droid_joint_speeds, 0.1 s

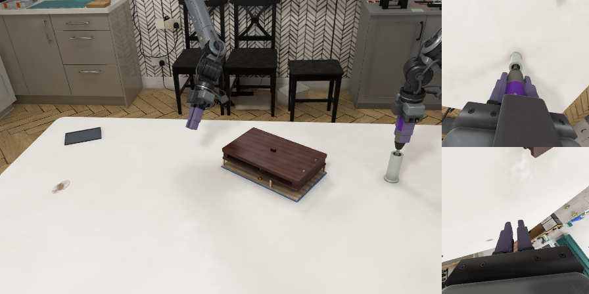R joints -18 44 -59 92 36 -21 72, 264 -275 161, 68 3 -73, 29 91 31, 14. L joints -40 64 -43 108 -5 -37 14, 25 359 172, 0 0 -100, -86 -51 0, 35. Torso joints 747. Base. Camera 1175 450 812, -70 -47 -54, -53 85 -5

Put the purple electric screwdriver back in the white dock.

[0.00, 0.00, 0.00, 0.00, 0.00, 0.00, 0.00, 0.86, 0.14, -0.24, -0.04, -0.36, -0.03, 0.14, -0.14, 0.73, 0.000, 0.000, 0.000, 0.00]
